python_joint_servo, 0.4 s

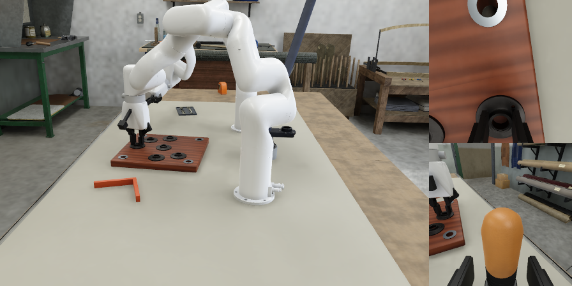R joints 6 25 -36 131 91 87 28, 539 -341 121, 48 83 -29, 87 -50 1, 60. L joints 55 29 -19 110 13 44 100, 491 -6 56, 0 0 -100, 95 -32 0, 26. Camera 164 1414 565, 2 -94 -34, -100 -3 2
right.servo_j([0.097, 0.443, -0.624, 2.283, 1.586, 1.515, 0.496])
right.gripper.move(0.060)
left.servo_j([0.962, 0.510, -0.327, 1.913, 0.230, 0.760, 1.753])
left.gripper.move(0.026)

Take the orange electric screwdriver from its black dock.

right.servo_j([0.108, 0.437, -0.620, 2.283, 1.592, 1.497, 0.501])
right.gripper.move(0.020)
left.servo_j([0.962, 0.513, -0.327, 1.915, 0.233, 0.753, 1.753])
left.gripper.move(0.017)
